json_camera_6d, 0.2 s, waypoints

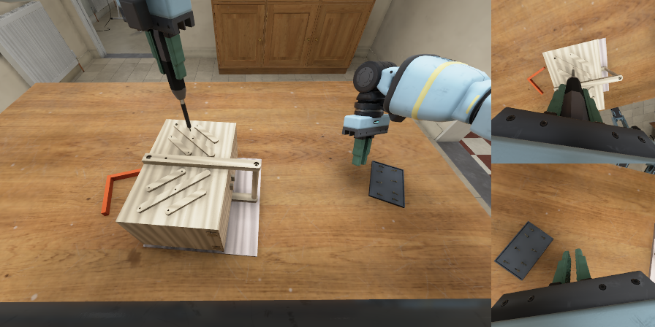R 309 -9 558, 2 93 36, -91 16 -38, 11. L -139 -180 388, 0 62 78, 86 40 -31, 29. Base. Camera 545, 0 -62 -78
{"right": {"position": [0.309, -0.009, 0.558], "rotation": [0.411, 0.316, -0.855, -0.911, 0.164, -0.377], "gripper": 0.011}, "left": {"position": [-0.139, -0.180, 0.388], "rotation": [0.506, -0.676, 0.536, 0.863, 0.396, -0.314], "gripper": 0.029}, "base": [0.000, 0.000, 0.000]}

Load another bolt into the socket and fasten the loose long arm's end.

{"right": {"position": [0.330, -0.010, 0.569], "rotation": [0.527, 0.348, -0.775, -0.848, 0.272, -0.455], "gripper": 0.011}, "left": {"position": [-0.139, -0.177, 0.390], "rotation": [0.505, -0.677, 0.535, 0.863, 0.396, -0.313], "gripper": 0.000}, "base": [0.000, 0.000, 0.000]}
